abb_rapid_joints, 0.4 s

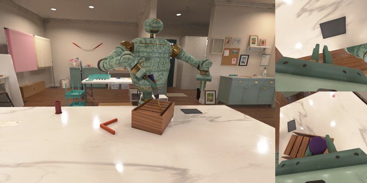R joints 55 44 -44 85 115 -77 -24, 571 -192 275, 28 70 -66, 93 -37 0, 30. L joints 32 60 -35 119 107 -122 45, 380 329 188, 0 -1 -100, -64 -77 1, 13. Torso joints 386. Base. Camera 1278 -523 417, -93 30 -23, 31 95 2
T_ROB_R: MoveAbsJ [55.1,44.0,-44.4,85.4,115.4,-76.8,-23.8], vmax, fine, tool0;
T_ROB_R: g_MoveTo 29.9;
T_ROB_L: MoveAbsJ [31.9,60.0,-35.1,118.5,106.6,-122.2,44.5], vmax, fine, tool0;
T_ROB_L: g_MoveTo 13.2;
Set_torso [386.0];
Set_base [0.0,0.0,0.0];

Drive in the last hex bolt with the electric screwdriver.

T_ROB_R: MoveAbsJ [59.3,41.4,-45.1,77.6,116.8,-81.0,-25.5], vmax, fine, tool0;
T_ROB_R: g_MoveTo 0.4;
T_ROB_L: MoveAbsJ [31.8,60.0,-35.0,118.6,106.6,-122.2,44.5], vmax, fine, tool0;
Set_base [0.0,0.1,0.0];
